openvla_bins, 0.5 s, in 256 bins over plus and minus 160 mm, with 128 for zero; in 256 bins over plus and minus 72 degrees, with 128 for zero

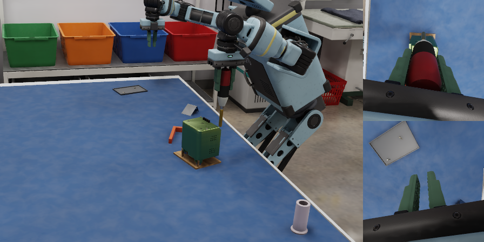R -143 -370 2425, -5 92 38, 95 -7 30, 14. L 137 -112 1639, -6 93 36, -91 10 -40, 37. Base. Camera 807, 5 -93 -37

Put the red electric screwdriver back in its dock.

128 128 128 128 128 128 32 195 165 78 130 109 120 0 128 128 128
